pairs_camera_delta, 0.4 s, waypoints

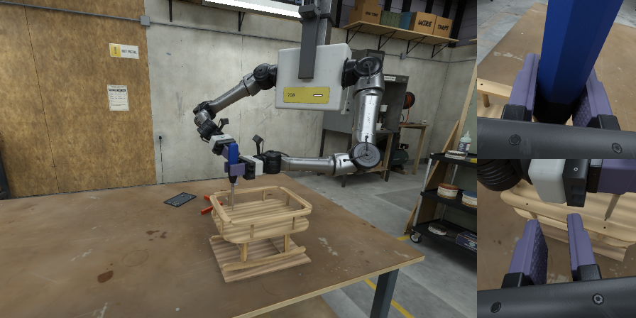R -21 -13 878, 62 65 -44, -68 16 -71, 22. L -27 32 765, -87 11 -48, -49 -23 84, 32. Base. Camera 519, 3 -97 -25

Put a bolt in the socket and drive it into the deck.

R: position x=+0 y=+0 z=+0 | L: position x=+0 y=+1 z=+2 grip=-12
